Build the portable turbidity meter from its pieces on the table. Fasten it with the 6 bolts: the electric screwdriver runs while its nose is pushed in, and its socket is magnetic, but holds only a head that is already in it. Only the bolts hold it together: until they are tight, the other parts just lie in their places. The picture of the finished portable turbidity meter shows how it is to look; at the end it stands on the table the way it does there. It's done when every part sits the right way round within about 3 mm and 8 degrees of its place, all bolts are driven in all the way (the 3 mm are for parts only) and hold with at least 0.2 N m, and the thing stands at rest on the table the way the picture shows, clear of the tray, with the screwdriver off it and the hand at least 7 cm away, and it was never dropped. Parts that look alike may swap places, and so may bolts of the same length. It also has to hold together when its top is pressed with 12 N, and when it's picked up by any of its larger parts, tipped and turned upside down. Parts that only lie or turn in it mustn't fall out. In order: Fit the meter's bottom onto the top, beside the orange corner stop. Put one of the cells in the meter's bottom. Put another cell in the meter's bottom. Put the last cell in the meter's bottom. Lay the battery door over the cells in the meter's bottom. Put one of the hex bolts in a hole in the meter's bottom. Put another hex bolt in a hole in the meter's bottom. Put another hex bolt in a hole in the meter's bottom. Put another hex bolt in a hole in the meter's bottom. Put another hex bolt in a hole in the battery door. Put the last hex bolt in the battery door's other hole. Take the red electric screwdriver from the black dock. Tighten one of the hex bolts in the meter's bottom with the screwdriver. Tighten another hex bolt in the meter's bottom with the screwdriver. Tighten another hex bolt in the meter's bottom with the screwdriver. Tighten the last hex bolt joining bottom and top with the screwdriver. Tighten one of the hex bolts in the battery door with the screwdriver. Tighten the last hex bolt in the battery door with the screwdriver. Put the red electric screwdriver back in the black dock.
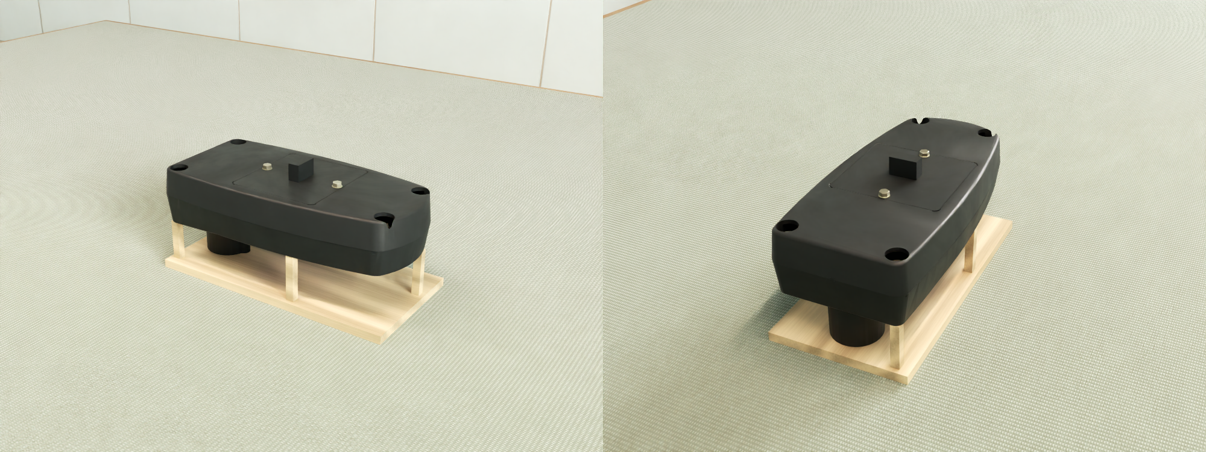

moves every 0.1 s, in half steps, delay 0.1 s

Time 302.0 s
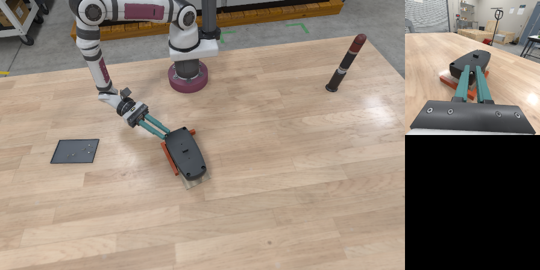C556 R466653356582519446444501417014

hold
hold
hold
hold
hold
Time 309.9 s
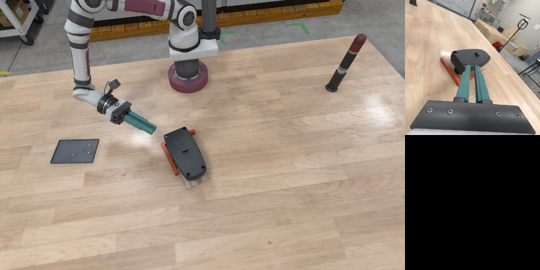C556 R454648357586537465482457411008

R446506506460456541500
R445508507462454541500
R443508507462454541500
R442512505462452541500
R444514505463450538500
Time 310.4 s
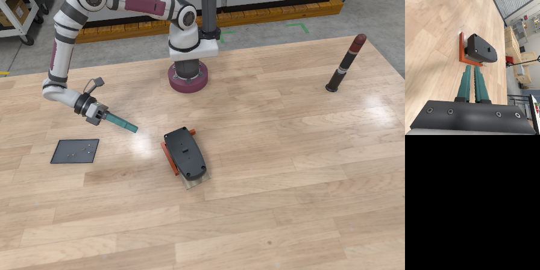C556 R439650359579558482535432435008

R446514504465448537500
R444512505467448536500
R443512503467446536500
R443514503469446536500
R443516503471444537500
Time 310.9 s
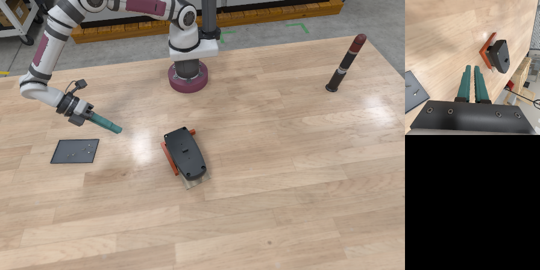C556 R424653360563578495576438483008

R441514504473442536500
R441514502473442536500
R441516502475440535500
R440516500480440536500
R440518500481438535500
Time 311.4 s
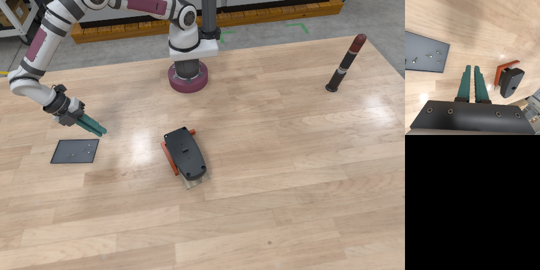C556 R408657360537593501585466539008

R440520500484438536500
R442520499486438536500
R448524499489444532500
R459530499493454526500
R474532499495470519500
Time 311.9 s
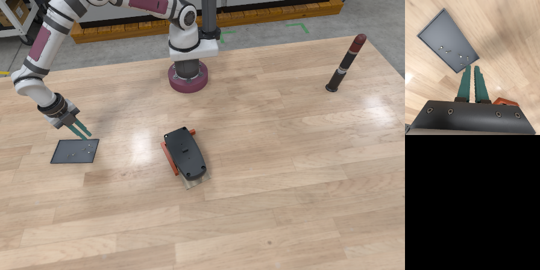C556 R393662360508600500559495581008

R487526501498484511500
R496516501
R500506500499498503500
hold
hold
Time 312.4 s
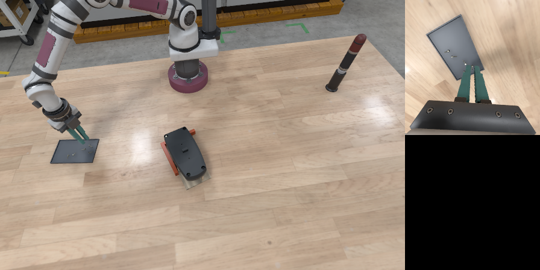C556 R390666360501600499549501587008

hold
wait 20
R500502500
R500512500
R498522501500502500500
R498530501
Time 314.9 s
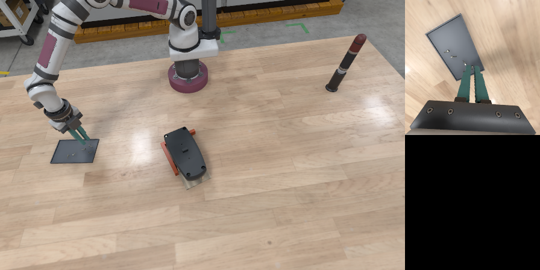C556 R390669360501600499550501587008

R500530500
R500524500
R500514500
R500508500
hold
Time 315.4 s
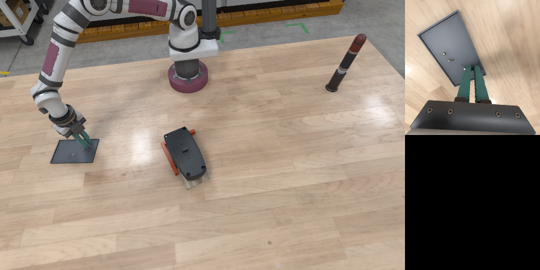C556 R390674360501600499550500586008

hold
R500498500500500500492
hold
hold
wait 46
R500494500
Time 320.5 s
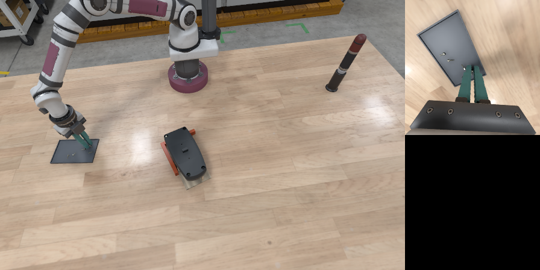C556 R390674360501600499550501586006

R502484499502502499500
R511470502507508497500
R524458506515518494500
R538454509524530491500
R554458511534542487500
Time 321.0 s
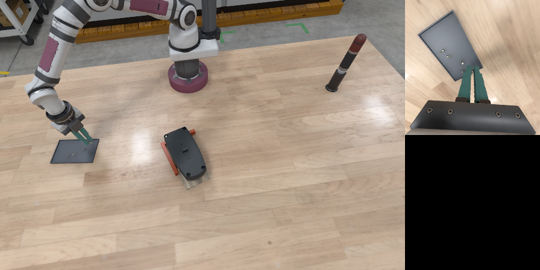C556 R395666361504600508560491579006

R568464510541550484500
R573468512545554483500
R575470511545554483500
R577472511545556483500
R579474510545556483500
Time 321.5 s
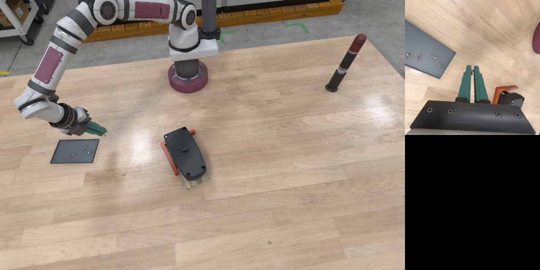C556 R413657364527589536585460535006

R583474509545556483500
R585476508544554481500
R584476506544554481500
R583476504544556481500
R580474501545556483500
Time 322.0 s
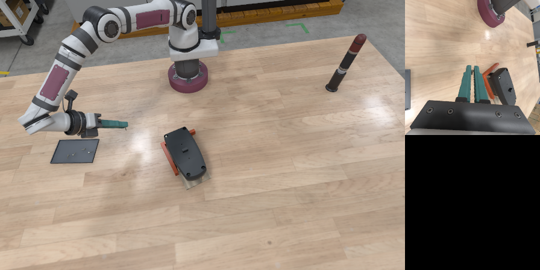C556 R434651366559567545580446475006

R580476501547556482500
R578478502544556481500
R578478502544556481500
R582480500545556483500
R580482497543554483500
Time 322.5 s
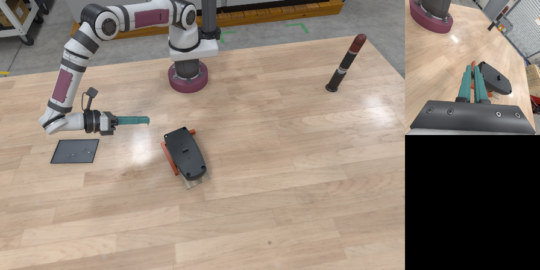C556 R455645367586540530547457423006

R577486494543554483500
R576490492543556483500
R576494492545556483500
R567502491541550484500
R553516492534542489500
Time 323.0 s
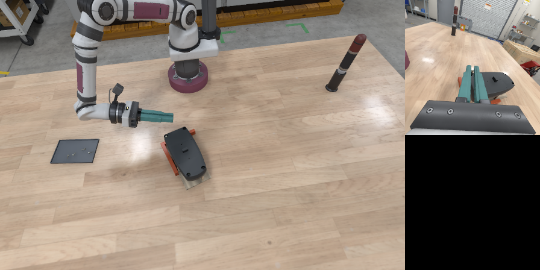C556 R475643365598521497500488401006

R536524494525530492500
R521524498514518497500
R509516501506508500500
R503508501
hold
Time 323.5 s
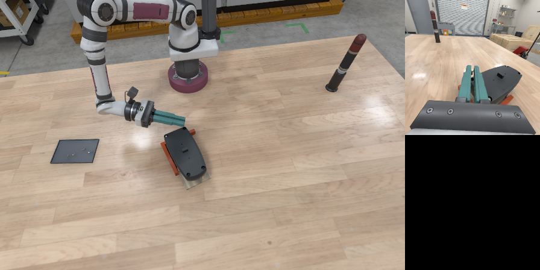C556 R481647364597519485484501401006

hold
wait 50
R500508500
R499520498
R497524499
R499522498500502500500
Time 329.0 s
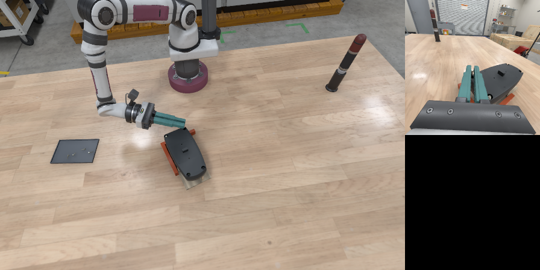C556 R481650364597519485485501401006

R499516498
R499510498
R500504500
R503500501
R503500501
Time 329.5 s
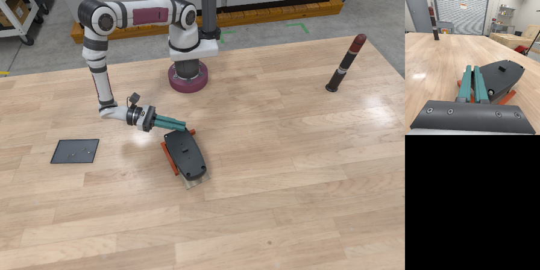C556 R481653364597519484484501401006

R499500503
R496502501
R497500499
R499500496
hold
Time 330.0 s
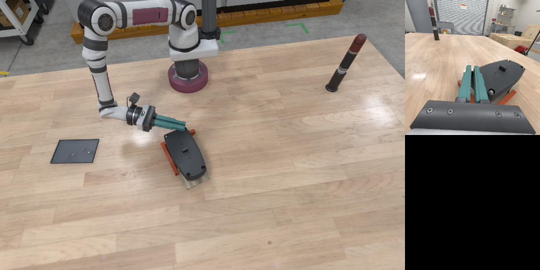C556 R480653364597519484484501401006

R502502499
hold
R503502501
R503502503
hold
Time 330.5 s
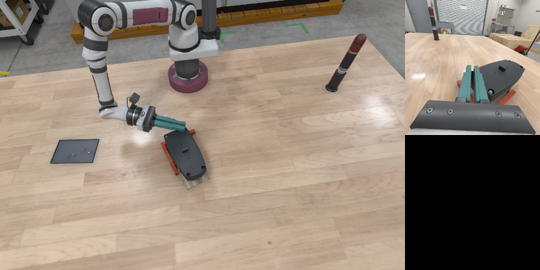C556 R481653364597519484484501401006

R500502500
hold
hold
hold
hold
